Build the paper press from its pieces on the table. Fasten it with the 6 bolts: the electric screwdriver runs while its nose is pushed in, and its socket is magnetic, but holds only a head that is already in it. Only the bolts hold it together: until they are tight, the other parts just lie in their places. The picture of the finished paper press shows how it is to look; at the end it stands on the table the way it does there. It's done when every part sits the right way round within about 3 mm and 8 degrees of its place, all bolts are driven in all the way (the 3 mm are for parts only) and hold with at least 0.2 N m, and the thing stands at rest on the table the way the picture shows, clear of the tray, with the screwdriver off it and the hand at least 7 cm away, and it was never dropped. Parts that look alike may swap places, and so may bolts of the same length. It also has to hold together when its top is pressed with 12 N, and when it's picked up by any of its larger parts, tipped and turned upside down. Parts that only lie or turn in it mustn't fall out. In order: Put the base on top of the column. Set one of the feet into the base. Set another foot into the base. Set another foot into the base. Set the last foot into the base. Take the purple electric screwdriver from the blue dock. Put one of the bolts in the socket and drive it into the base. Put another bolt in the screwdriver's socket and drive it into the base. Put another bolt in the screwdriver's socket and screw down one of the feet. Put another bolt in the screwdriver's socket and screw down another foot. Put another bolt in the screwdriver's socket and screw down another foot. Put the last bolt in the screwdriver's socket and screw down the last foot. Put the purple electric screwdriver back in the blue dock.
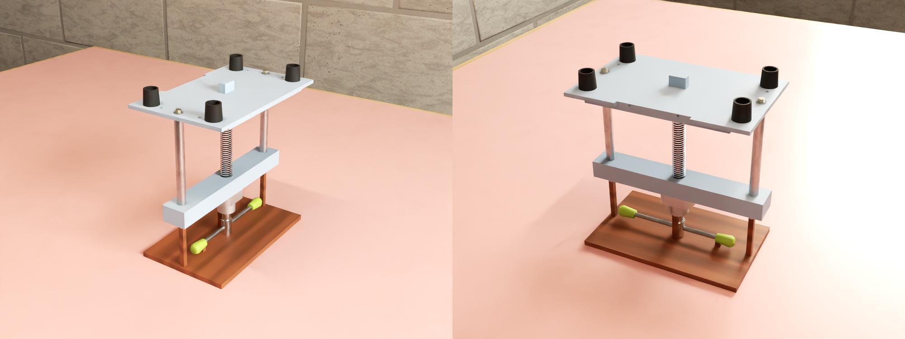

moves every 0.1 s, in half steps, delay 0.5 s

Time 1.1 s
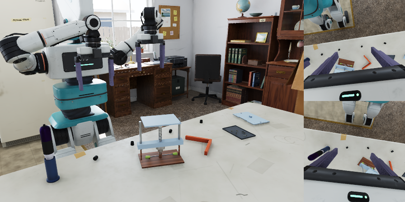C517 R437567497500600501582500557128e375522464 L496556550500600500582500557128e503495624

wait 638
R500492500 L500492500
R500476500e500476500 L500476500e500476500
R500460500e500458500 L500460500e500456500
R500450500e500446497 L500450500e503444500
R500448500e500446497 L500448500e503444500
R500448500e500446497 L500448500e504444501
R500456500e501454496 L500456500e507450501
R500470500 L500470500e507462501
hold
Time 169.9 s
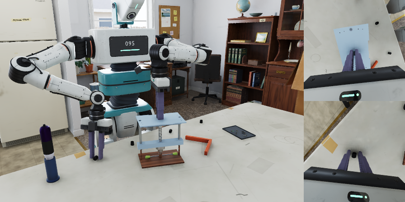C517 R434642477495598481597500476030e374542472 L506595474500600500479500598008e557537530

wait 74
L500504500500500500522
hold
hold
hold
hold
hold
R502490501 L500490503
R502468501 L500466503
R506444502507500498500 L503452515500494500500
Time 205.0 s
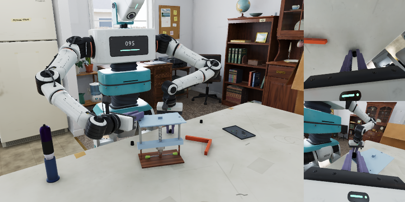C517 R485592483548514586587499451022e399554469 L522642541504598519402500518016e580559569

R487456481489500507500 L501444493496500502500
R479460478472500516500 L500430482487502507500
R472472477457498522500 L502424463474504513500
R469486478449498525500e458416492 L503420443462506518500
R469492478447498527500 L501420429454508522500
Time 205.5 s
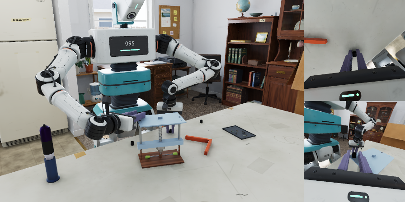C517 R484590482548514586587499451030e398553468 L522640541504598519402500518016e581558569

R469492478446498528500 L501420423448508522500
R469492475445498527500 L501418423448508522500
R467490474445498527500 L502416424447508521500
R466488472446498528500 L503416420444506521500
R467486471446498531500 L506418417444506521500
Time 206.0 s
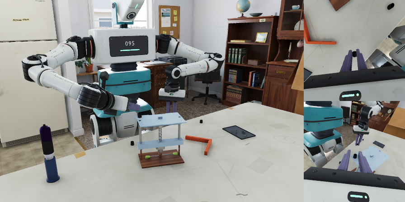C517 R478583476542550576588498452030e388533466 L523620531493600496403494522016e588547581

R469486472448498530500e511436506 L506430410442506520500
R469484475452496528500 L510446399441504519500
R474486479461496523500 L510464395439502518500
R483490483472498516500 L515480393441502516500
R488494490482500509500 L512492399446502516500
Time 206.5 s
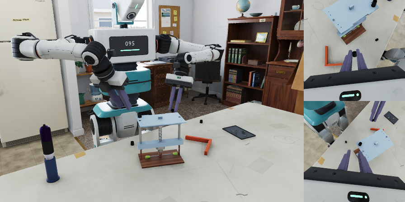C517 R468580468519592534589498455030e384516467 L523595507470579447407489535016e591539602

R494498495491500505500 L510498408450502514500
R497498497 L510506428460500511500
R498500499499498502500 L507520457477498507500
R500500500 L504526480489498504500
L501520493
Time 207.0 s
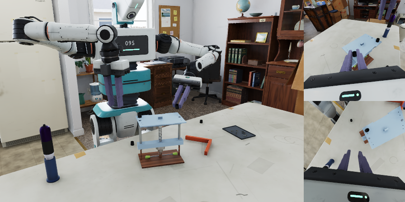C517 R462577463502600503590499457030e387505469 L526585482459540418410495542016e589548602

L500512497
hold
hold
hold
hold
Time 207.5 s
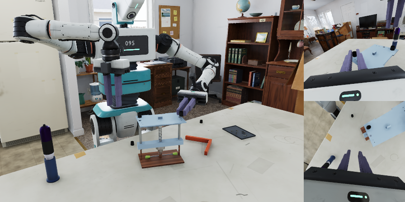C517 R461576463500600500591500458030e387505469 L527588468457515411410500544016e583562598

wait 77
L501506498
L501510498
L501510498
L500510500
hold
L500504500
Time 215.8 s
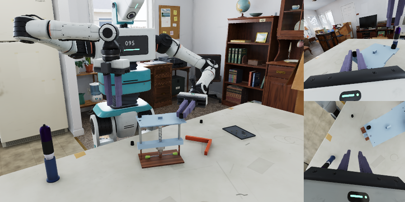C517 R461576463500600500591500458030e387505469 L527589468457515411410500544016e583562597

hold
L500502500
hold
hold
hold
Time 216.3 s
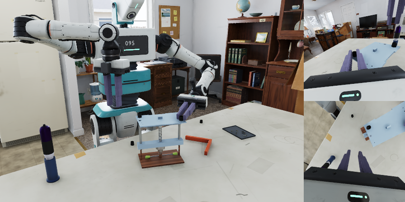C517 R461576463500600500591500458030e387505469 L527591468457515411410500544016e582563597

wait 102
L500500500500500500514
hold
hold
hold
hold
hold
R500502503 L500496500
R505514519 L504478508
R510532539 L511462522503500500500
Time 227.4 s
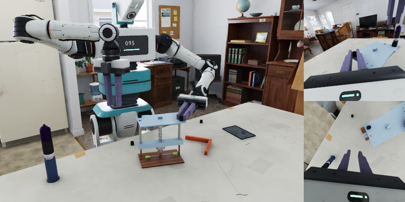C517 R461576463500600500591500458030e387505469 L527591468457515411410500544024e582563597

R513548560 L522476549515500497500
R515556574 L530502571525498495500
R515556574 L532520578529498493500
R513550567 L528530574531498494500
R512548564 L530534571531496494500e507424536
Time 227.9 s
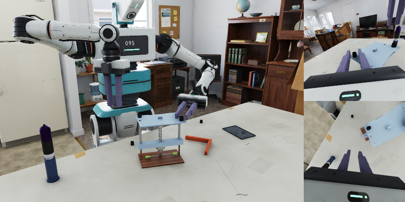C517 R462579465500600500591500458030e388506468 L528588469457515411410500543030e584560599

R514550565 L531538576532496492500
R516552569 L530540581532498492500
R519556575e563522495 L530542586535498492500
R518562576 L532544593538496492500
R516572569502500501500 L539542598539496490500
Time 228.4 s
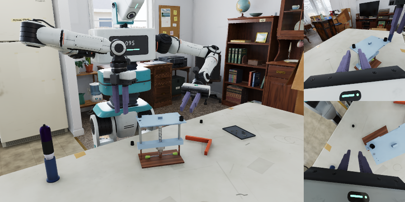C517 R465593484500600500591500458030e397510465 L536591488461538416409494540030e589537611

R513580554 L540542600539494490500
R507588529 L540544600540494489500
R502586510 L540542600539492487500e477488541
R500568503e510540503 L543540599537492486500
R500546500 L543540599537492486500e482490529
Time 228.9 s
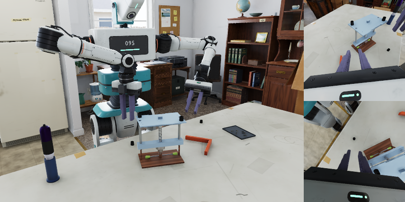C517 R470609504500600500591500458030e415518464 L545602512468565432407489534030e585527627

R501528498 L543540599538492485500
R498516499 L542540601538490485500
R501502498 L545534601538490485500
L543534599537490486500
L539538591534492487500
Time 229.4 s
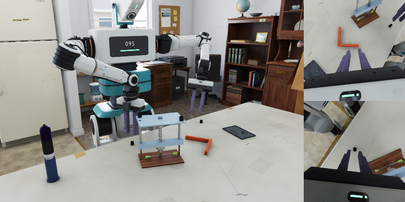C517 R471630509499600501591501458030e421531465 L556613539480588457403489524030e579522637

R500500500 L534540579530492488500
L519538549519496492500
L508536522508498496500
L502526507
L500514503
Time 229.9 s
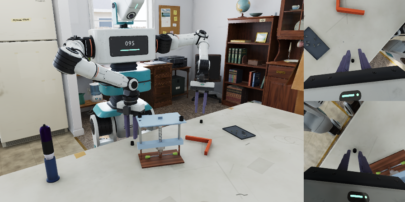C517 R471633509499600501591501458030e421532465 L567623567495599488401496512030e576520640

hold
hold
hold
hold
hold
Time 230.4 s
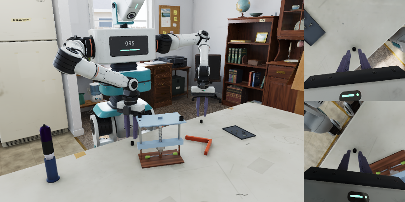C517 R471633509499600501591501458030e421533465 L571633576499600500400499509030e579521637

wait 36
R500504500
R500518500
R503528500e507512503
R503528500 Le499506502
R501524498 L500502500
R498520499
R501512498
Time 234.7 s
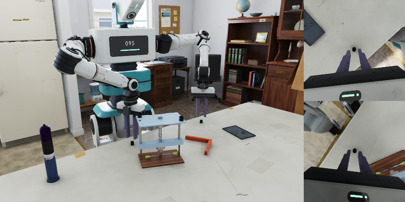C517 R471635509499600501591501458030e422534465 L571633576499600500400499509030e579521637

R500508500
R499506502
hold
R500502500
R500502500500500500470
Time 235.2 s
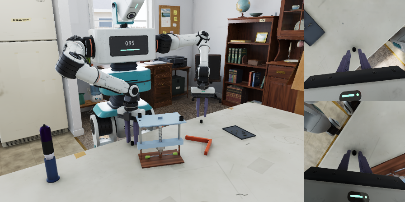C517 R472641509499600501591501458030e423537466 L571633576499600500400499509030e579522638

hold
R500500500
hold
hold
hold
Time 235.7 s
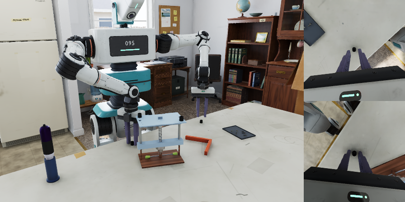C517 R472642509499600501591501458030e423538466 L571633576499600500400499509030e579522638

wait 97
R500492500
R500472500
R500448500500502500500
R500426500500506500500e491448492
R499412502500510500500
